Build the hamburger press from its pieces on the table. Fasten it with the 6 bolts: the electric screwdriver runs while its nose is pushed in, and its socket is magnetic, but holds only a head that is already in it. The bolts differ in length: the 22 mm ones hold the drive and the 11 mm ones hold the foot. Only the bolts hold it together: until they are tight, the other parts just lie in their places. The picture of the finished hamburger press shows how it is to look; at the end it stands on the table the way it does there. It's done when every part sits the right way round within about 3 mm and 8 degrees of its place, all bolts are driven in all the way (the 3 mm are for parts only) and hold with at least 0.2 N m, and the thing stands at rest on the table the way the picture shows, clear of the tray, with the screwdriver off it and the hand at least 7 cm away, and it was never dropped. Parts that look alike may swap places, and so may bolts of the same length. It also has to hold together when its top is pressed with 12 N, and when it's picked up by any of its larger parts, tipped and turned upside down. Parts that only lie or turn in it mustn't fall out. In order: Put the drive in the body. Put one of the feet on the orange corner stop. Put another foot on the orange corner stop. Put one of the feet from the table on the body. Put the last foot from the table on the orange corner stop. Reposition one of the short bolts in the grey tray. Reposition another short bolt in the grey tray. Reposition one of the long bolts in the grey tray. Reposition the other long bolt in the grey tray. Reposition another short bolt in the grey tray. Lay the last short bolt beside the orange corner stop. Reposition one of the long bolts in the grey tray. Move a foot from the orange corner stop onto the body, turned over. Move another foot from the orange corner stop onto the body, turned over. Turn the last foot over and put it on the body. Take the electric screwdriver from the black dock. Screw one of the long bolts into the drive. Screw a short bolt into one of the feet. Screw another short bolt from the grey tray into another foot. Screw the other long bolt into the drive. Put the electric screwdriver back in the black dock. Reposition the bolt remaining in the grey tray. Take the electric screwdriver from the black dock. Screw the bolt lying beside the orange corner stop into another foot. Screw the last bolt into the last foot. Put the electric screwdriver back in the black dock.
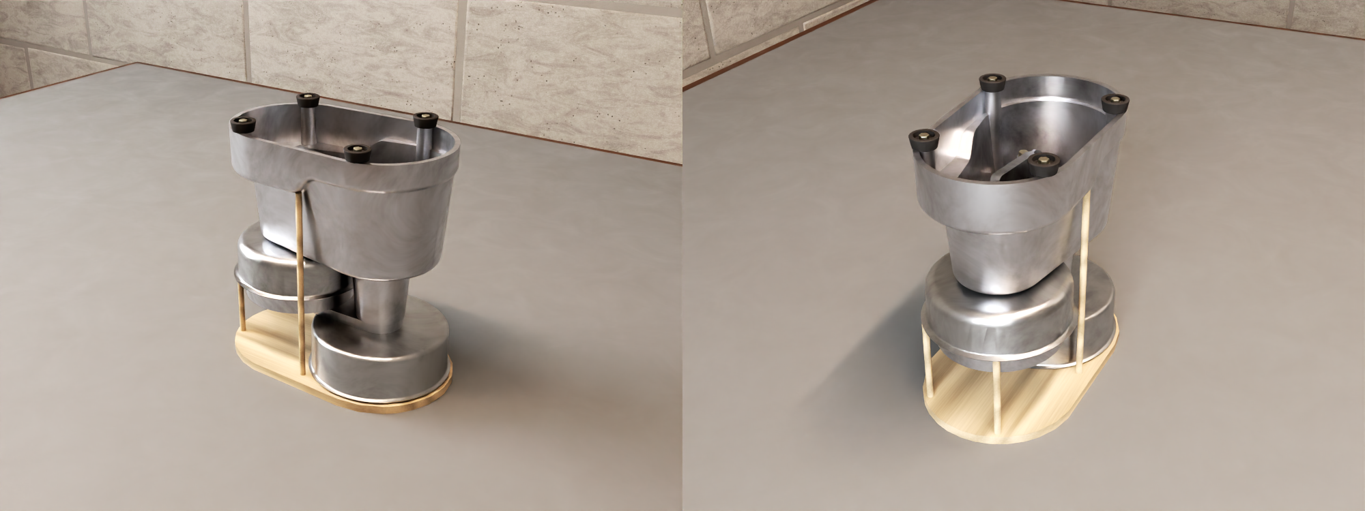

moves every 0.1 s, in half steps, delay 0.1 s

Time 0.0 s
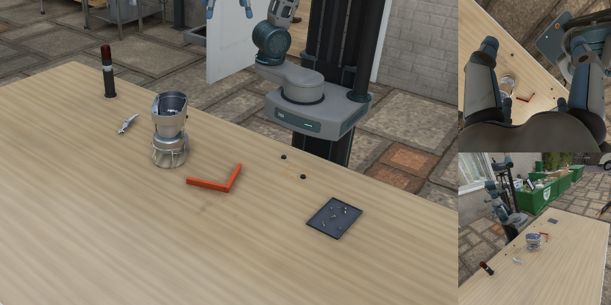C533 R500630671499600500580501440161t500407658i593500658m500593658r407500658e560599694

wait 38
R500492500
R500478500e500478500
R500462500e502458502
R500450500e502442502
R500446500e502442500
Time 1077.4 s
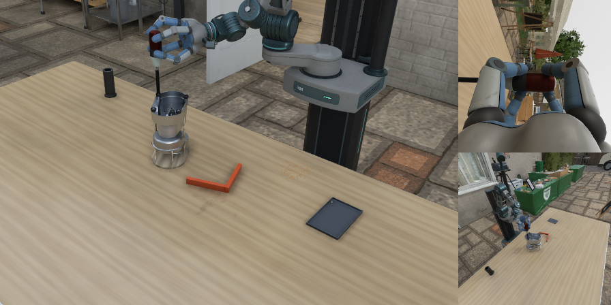C533 R449638603413505451462429559046t500469656i530500656m500534655r467500656e538585667

R504500499t499524489i474488488m489475489r539490477
R502500502t499524489i475488488m489475489r539490477
R501500504t499524489i475488488m489475489r539490477
R498500502t499524489i475488488m489475489r539490477
R496498499t499524489i475488488m489475489r539490477
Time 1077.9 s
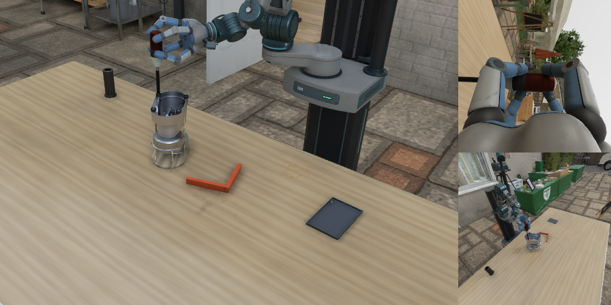C533 R449638603413505451463429559046t500469656i530500656m500533655r467500656e538585667

R497498497t499524489i475488488m489475489r539490477
R502498498t499524489i475488488m489475489r539490477
Rt499524489i475488488m489475489r539490477
R504500499t499524489i475488488m489475489r539490477
Rt499524489i475488488m488475489r539490477
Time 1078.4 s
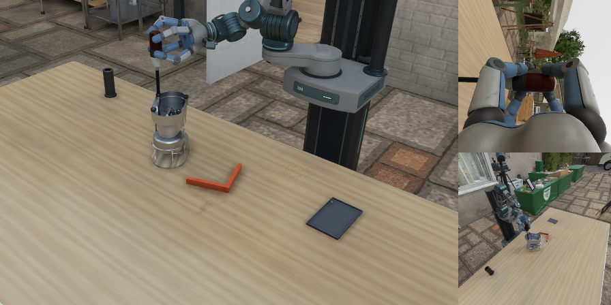C533 R449638603413505451462429559046t500469656i530500656m500533655r467500656e538585667

Rt499524489i475488488m488475489r539490477
R500500500t499524489i475488488m488475489r539490477
Rt499524489i475488488m488475489r539490477
Rt499524489i475488488m488475489r539490477
Rt499524489i475488488m488475489r539490477
Rt499524489i475488488m488475489r539490477
Rt499524489i475488488m488475489r539490477
Rt499524489i475488488m488475489r539490477
Rt499524489i475488488m488475489r539490477
Rt499524489i475488488m488475489r539490477
Rt499524489i475488488m488475489r539490477
Rt499524489i475488488m488475489r539490477
Rt499524489i475488488m488475489r539490477
Rt499524489i475488488m488475489r539490477
Rt499524489i475488488m488475489r539490477
R500504500t499524489i475488488m488475489r539490477
R500508500t499524489i475488488m488475489r539490477
R500510500t499524489i475488488m488475489r539490477
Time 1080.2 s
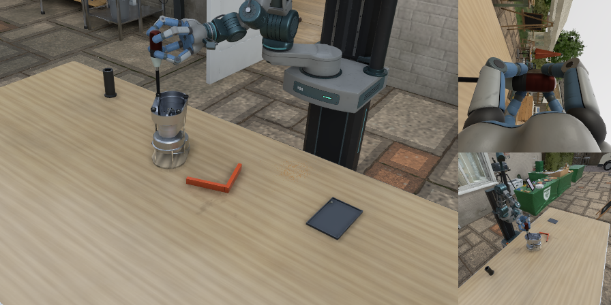C533 R449638603413505451463429559046t500469656i530500656m500533655r467500656e538585666

R500510500t499524489i475488488m488475489r539490477
Rt499524489i475488488m488475489r539490477
Rt499524489i475488488m488475489r539490477
Rt499524489i475488488m488475489r539490477
Rt499524489i475488488m488475489r539490477
